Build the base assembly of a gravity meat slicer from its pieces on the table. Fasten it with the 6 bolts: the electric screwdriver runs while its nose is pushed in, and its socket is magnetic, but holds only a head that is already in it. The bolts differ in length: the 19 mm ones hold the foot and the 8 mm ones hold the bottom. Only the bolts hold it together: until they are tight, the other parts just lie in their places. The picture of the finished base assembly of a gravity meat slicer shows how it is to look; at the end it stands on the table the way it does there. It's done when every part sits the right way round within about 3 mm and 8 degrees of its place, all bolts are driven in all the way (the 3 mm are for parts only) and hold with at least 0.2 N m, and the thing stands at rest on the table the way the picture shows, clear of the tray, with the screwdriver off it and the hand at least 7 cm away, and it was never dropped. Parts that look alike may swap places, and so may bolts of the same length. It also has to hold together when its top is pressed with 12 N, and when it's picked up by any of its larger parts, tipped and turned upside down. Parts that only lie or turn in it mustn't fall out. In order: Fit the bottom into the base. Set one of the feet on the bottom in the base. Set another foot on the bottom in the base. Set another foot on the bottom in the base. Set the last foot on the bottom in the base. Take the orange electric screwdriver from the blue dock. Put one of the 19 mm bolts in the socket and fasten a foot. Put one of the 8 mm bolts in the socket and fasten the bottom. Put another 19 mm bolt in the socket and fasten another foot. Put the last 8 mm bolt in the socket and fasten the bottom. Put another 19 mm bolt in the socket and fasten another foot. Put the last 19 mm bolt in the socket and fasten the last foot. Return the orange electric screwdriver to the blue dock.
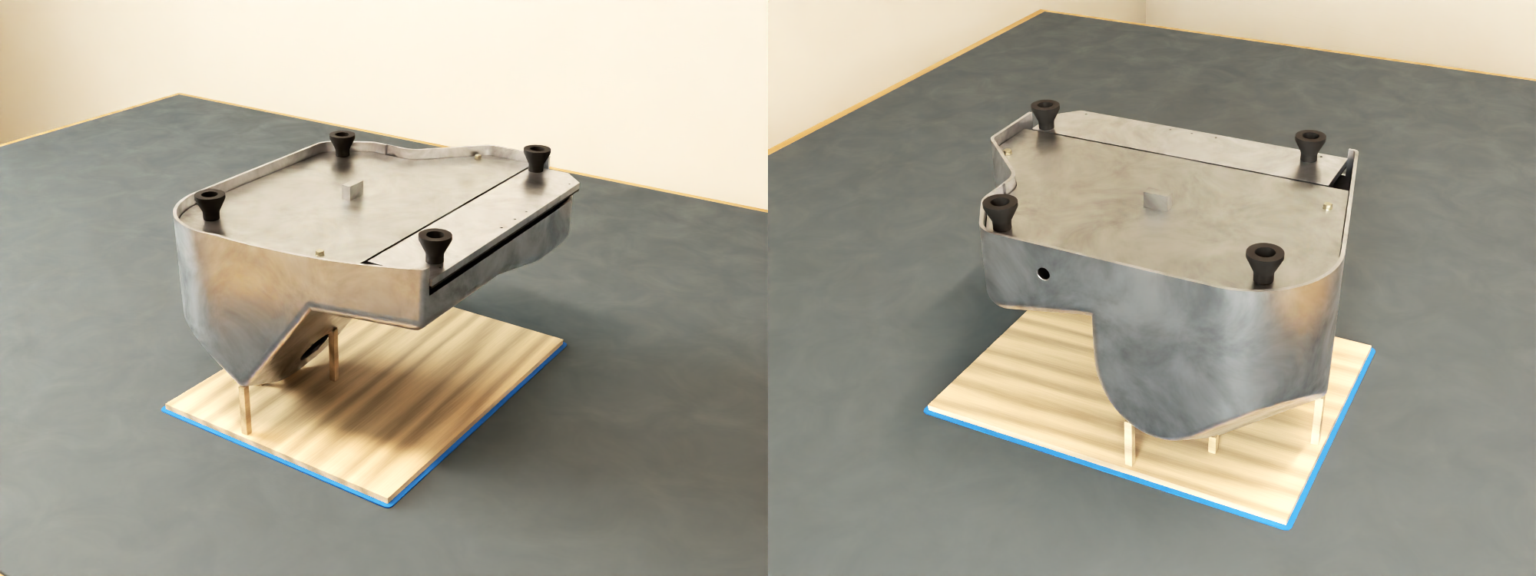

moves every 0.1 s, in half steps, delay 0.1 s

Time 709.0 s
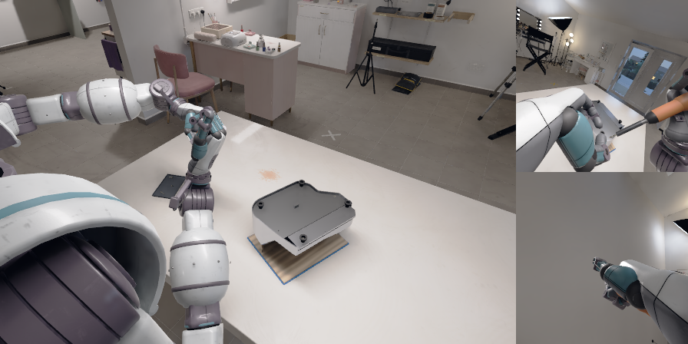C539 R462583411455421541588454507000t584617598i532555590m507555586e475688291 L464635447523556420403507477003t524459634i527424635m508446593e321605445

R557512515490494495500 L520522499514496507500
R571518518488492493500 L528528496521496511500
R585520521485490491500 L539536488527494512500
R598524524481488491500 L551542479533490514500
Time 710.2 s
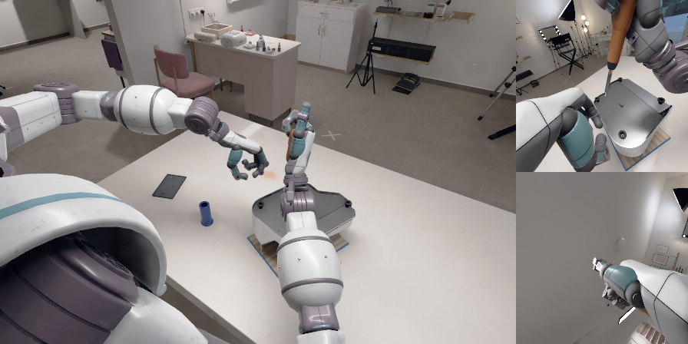C539 R518597426436447555576450541000t584617598i532555590m507555586e531665279 L498659432507597477410496456003t524459634i527424635m508446593e354602457

R600516526476506495500 L587532447543484521500
R600518526476506497500 L583532449543482521500
R598518524476506497500 L575526453541482521500e668504470
R596516524478508497500 L566522458537484520500
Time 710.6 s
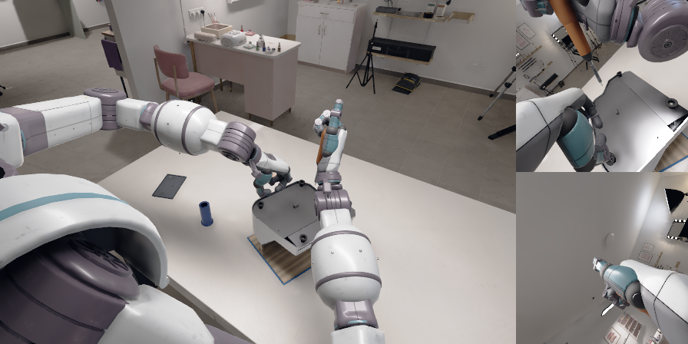C539 R540602432436458564576456547000t584617598i532555590m507556586e544653277 L516666423492600506417497444003t524459634i527424635m508446593e388606456

R586518523478508497500 L556514464531488518500
R573528520480506499500 L542514471525490514500
R559526516484506499500 L531506480521490511500e582492469
R545526513488506499500 L519502487515492509500
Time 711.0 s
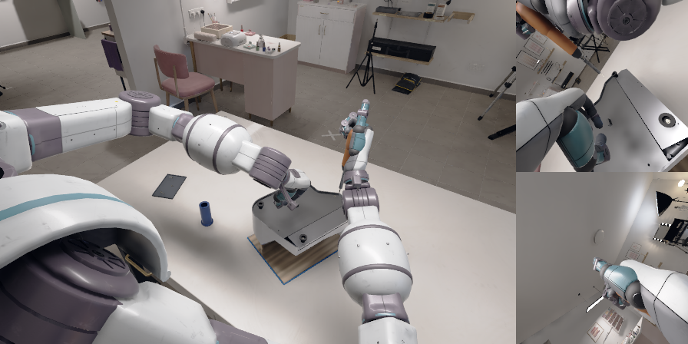C539 R559607437439467572578462549000t584617598i532555590m507556586e552643277 L526669417479595524423500436003t524459634i527424635m508446593e416606448

R529524508490504499500 L511500491508496505500
R514524505
R504518502
R500514500496502498500
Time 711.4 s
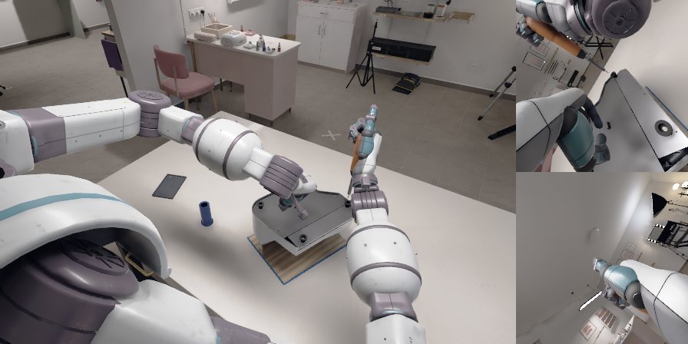C539 R564613439440470574579464549000t584617598i532555590m507556586e554641277 L528669416475593529425500434003t524459634i527424635m508446593e424605444

R500508500
hold
hold
R498498500
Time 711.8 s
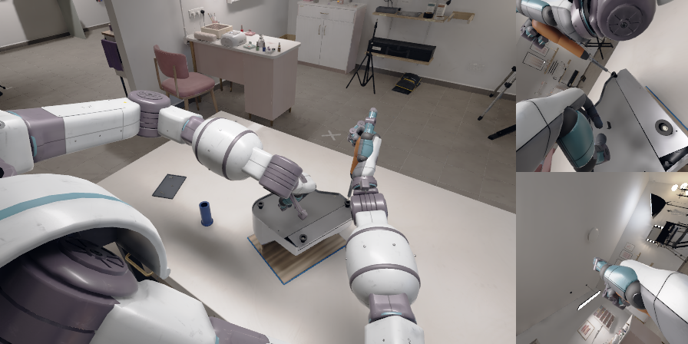C539 R565615439441471575580465549000t584617598i532555590m507556586e554641277 L528669416475593529425500434003t524459634i527424635m508446593e424605444

hold
hold
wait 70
R500500500 L500500504498500500500
L502498508494498500500
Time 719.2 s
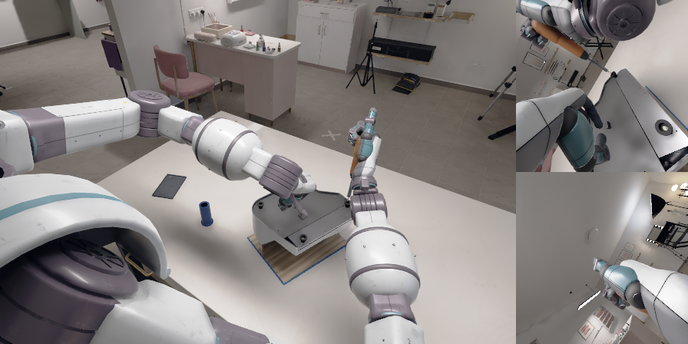C539 R565615439441471575580465549000t584617598i532555590m507556586e554641277 L528669416475593529425500434003t524459634i527424635m508446593e424605444

R502502500 L505496516486496501500
R502504500 L507496522480496501500
R502504500 L508498530474496502500
R500502502 L508498538466494502500
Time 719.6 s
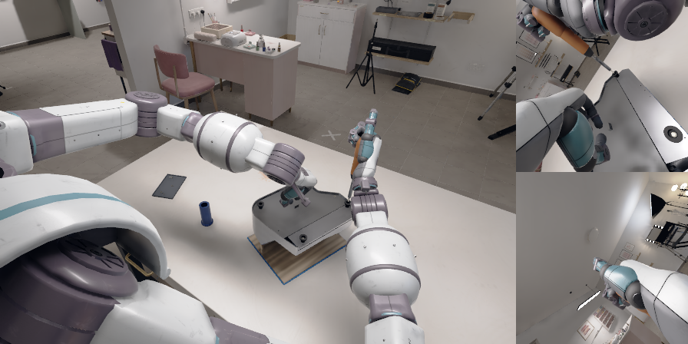C539 R565615439441471575580465549000t584617598i532555590m507556586e554641277 L530669419474595517426492433003t524459634i527424635m508446593e422605445

L511494547460494502500
R498500500 L513494551456494503500e477504509
L513496553452494501500
L513496553452496501500
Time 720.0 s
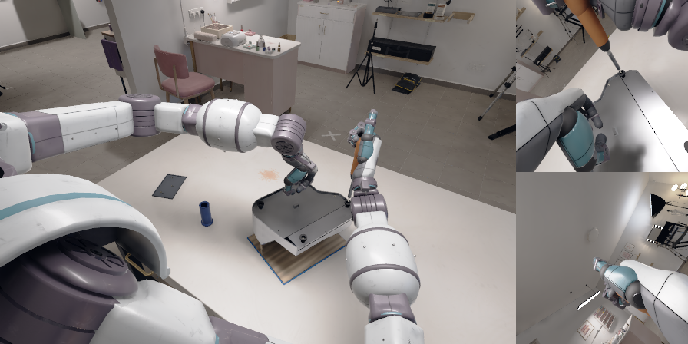C539 R565616439441471575580465549000t584617598i532555590m507556586e554641277 L532668428471595487430470435003t524459634i527424635m508446593e417607447

R500498500 L513498553452500503500
L515498551452502503500
L513498547454502501500
L511500543460504500500
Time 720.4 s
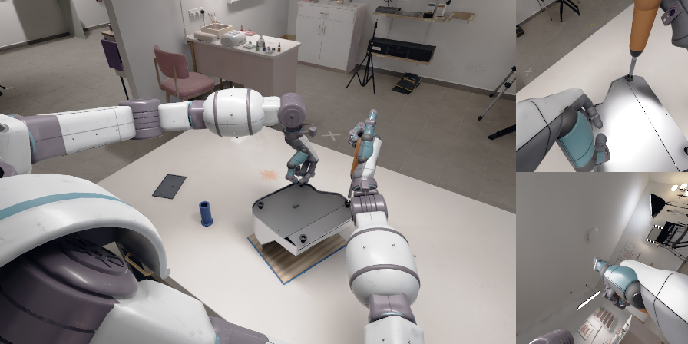C539 R565616439441471575580465549000t584617598i532555590m507556586e554641277 L535667438469583454431447451003t524459634i527424635m508446593e418610446

L508500536466504502500
L508500530474504502500
L507500520482502501500
L505500512488502501500
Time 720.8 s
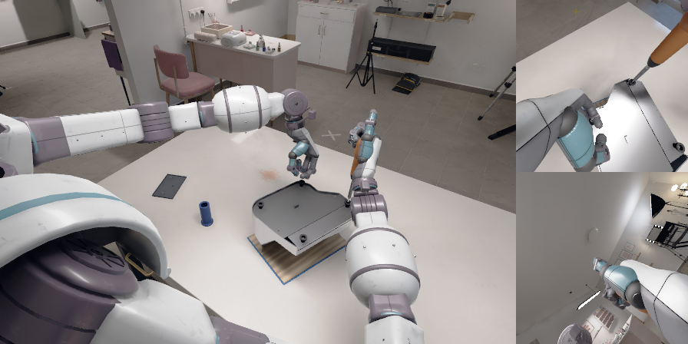C539 R565616439441471575580465549000t584617598i532555589m507556586e554641277 L537666445466570437430436467003t524459634i527424635m508446593e425611442

L500500506492502500500
hold
hold
hold
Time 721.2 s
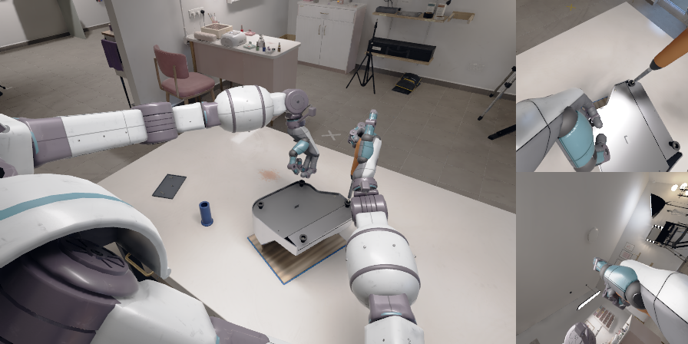C539 R565616439441471575580465549000t584617598i532555589m507556586e554641277 L537666446465566434430435471003t524459634i527424635m508446593e428610440

hold
hold
hold
hold
hold
L500498500
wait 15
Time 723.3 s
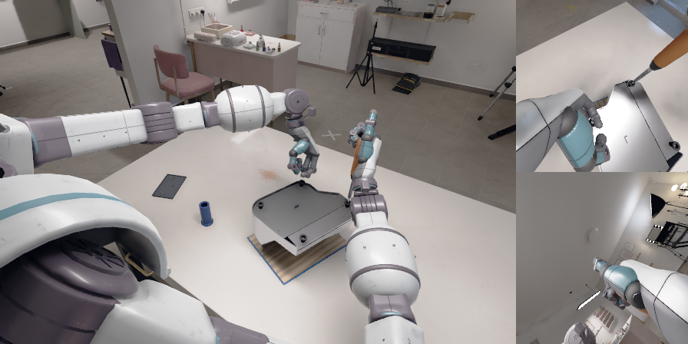C539 R565616439441471575580465549000t584617598i532555589m507556586e554641277 L537666446466566434430435471003t524459634i527424635m508446593e428610440

hold
hold
hold
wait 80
R500502500
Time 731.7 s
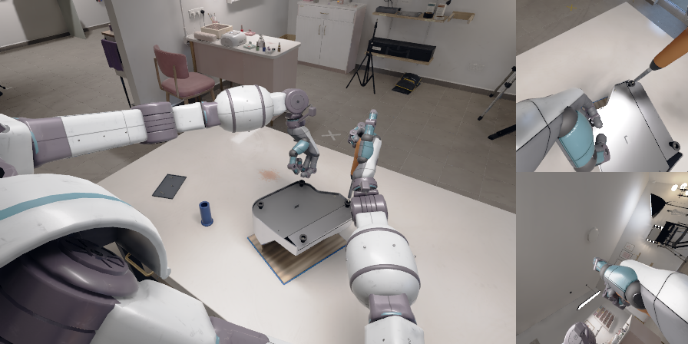C539 R565616439441471575580465549000t584617598i532555589m507556586e554641277 L537666446466566434430435471003t524459634i527424635m508446593e428610440

R500506500
R498508500
R498508500
R500506500
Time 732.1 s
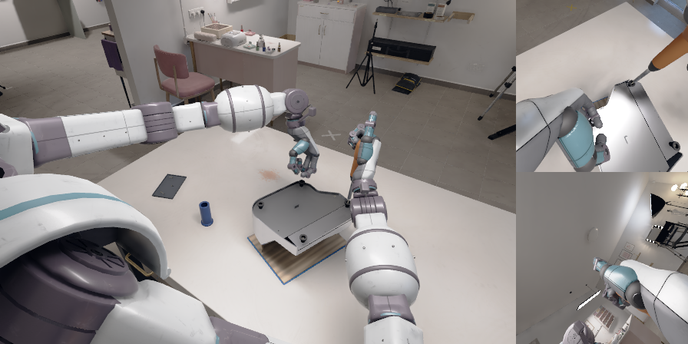C539 R565617439441471575580465549000t584617598i532555589m507556586e554642277 L537666446465566434430435471003t524459634i527424635m508446593e428610440

hold
hold
hold
hold
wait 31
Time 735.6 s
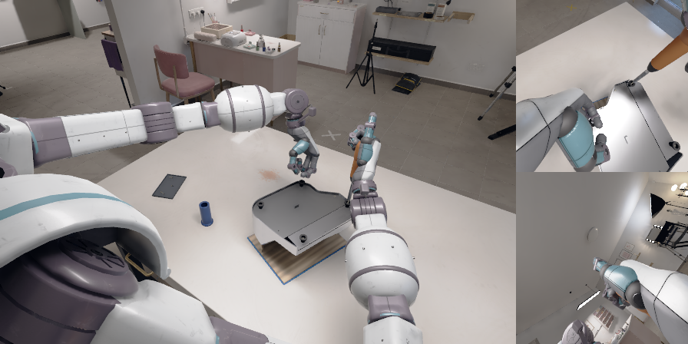C539 R565618439441471575580465549000t584617598i532555589m507556586e554642277 L537666446466566434430435471003t524459634i527424635m508446593e428610440

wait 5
R500500500
R500502500
hold
R498500500
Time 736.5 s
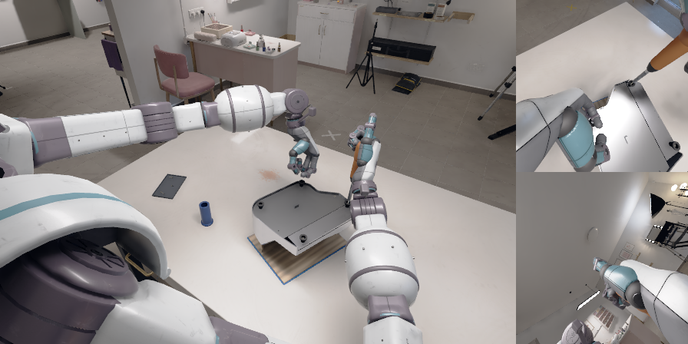C539 R565619439441471575580465549000t584617598i532555589m507556586e553642277 L537666446466566434430435471003t524459634i527424635m508446593e428610440

hold
R500500498
R500500500
hold
R498500500
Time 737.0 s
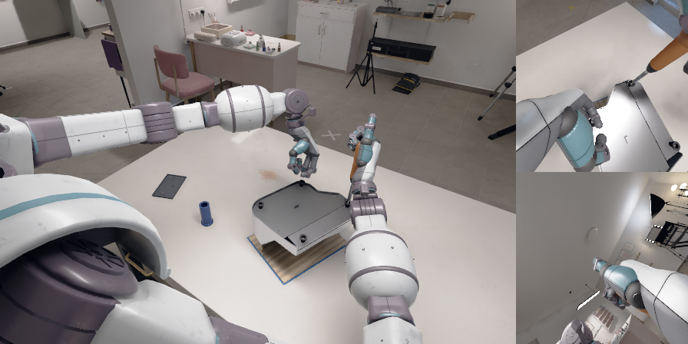C539 R565619439441471575580465549000t584617598i532555589m507556586e553642277 L537666446466566434430435471003t524459634i527424635m508446593e428610440

hold
hold
R500498500
hold
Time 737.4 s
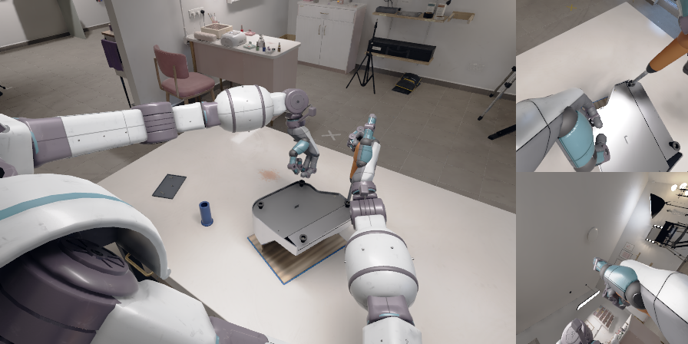C539 R565619439441471575580465549000t584617598i532555589m507556586e553642277 L537666446466566434430435471003t524459634i527424635m508446593e428610440

hold
hold
hold
hold
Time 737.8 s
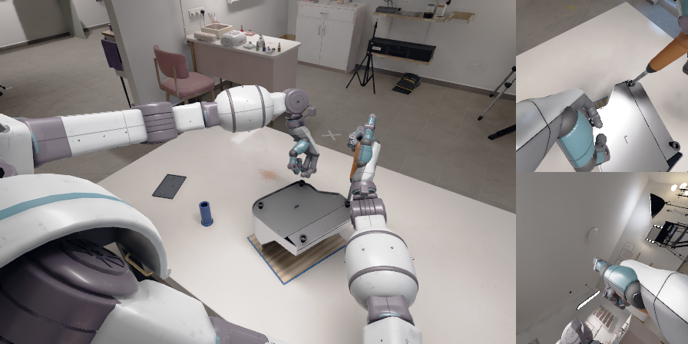C539 R565619439441471575580465549000t584617598i532555589m507556586e553642277 L537666446465566434430435471003t524459634i527424635m508446593e428610440

hold
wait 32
R500502500
R500506500
R498510500
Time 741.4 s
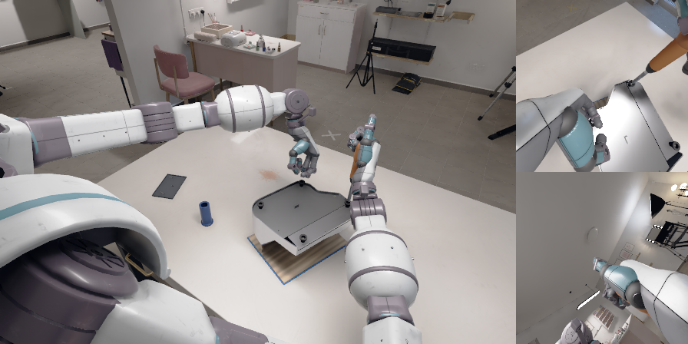C539 R565620439441471575580465549000t584617598i532555589m507556586e553642277 L537666446466566434430435471003t524459634i527424635m508446593e428610440

R498510500
R498508502
hold
R500500500
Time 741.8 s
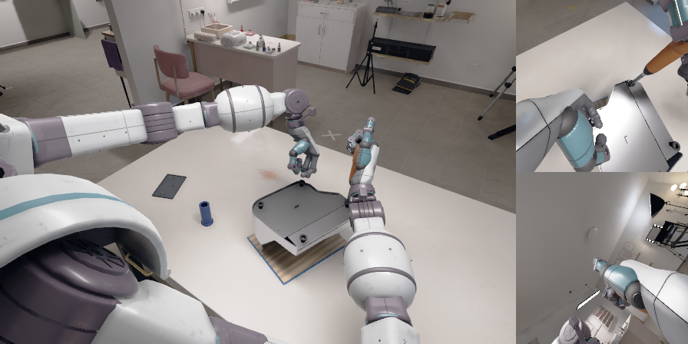C539 R565622439441471575580465549000t584617598i532555589m507556586e553643278 L537666446465566434430435471003t524459634i527424635m508446593e428610440

R500500498
R502500498
R502500500
hold
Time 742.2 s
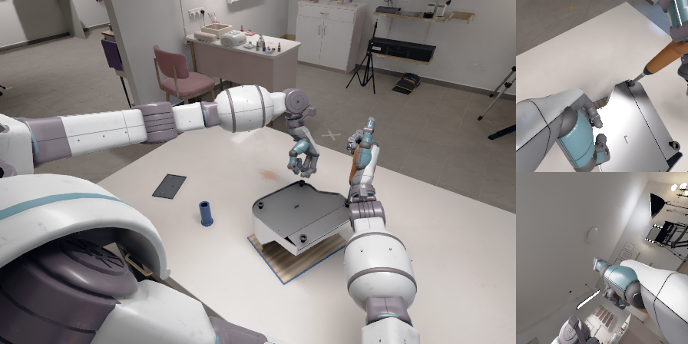C539 R565622439441472575579464549000t584617598i532555589m507556586e553643278 L537666445466566434430435471003t524459634i527424635m508446593e428610440

R498500502
R498500500
hold
R502498498
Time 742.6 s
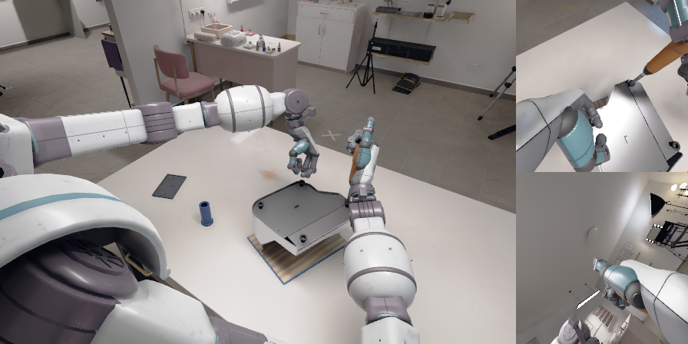C539 R565622439441472575579464549000t584617598i532555589m507556586e553643278 L537666446466566434430435471003t524459634i527424635m508446593e428610440

R502498500
hold
R498498502
R498498500
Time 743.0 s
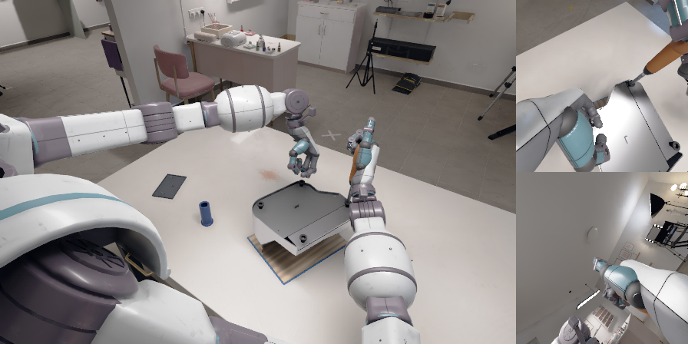C539 R565622439441472575579465549000t584617598i532555589m507556586e553643278 L537666445465566434430435471003t524459634i527424635m508446593e428610440

R500500498
hold
hold
R500498500
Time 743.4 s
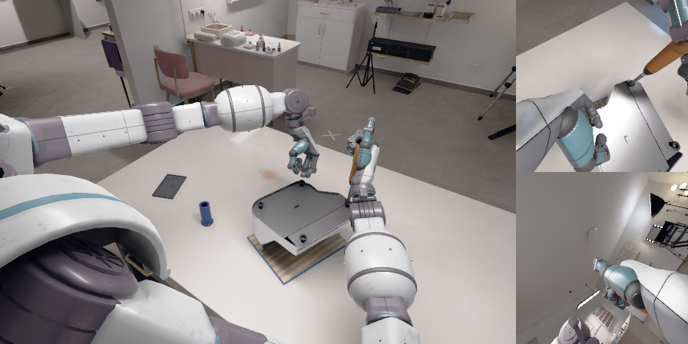C539 R565622439441472575579464549000t584617598i532555589m507556586e553643278 L537666446466566434430435471003t524459634i527424635m508446593e428610440

hold
hold
hold
hold
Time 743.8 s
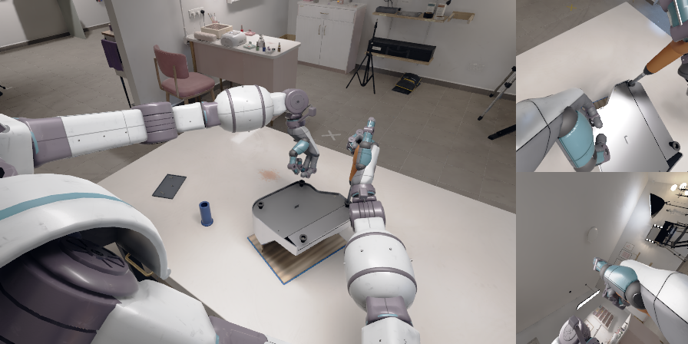C539 R565622439441471575580465549000t584617598i532555589m507556586e553643278 L537666446465566434430435471003t524459634i527424635m508446593e428610440

hold
hold
hold
hold
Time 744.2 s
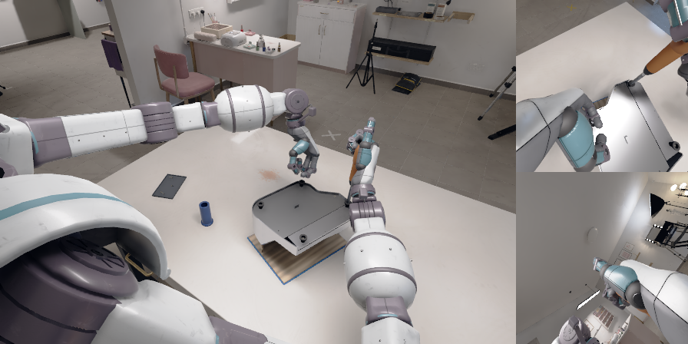C539 R565622439441471575580465549000t584617598i532555589m507556586e553643278 L537666446466566434430435471003t524459634i527424635m508446593e428610440

hold
hold
hold
hold
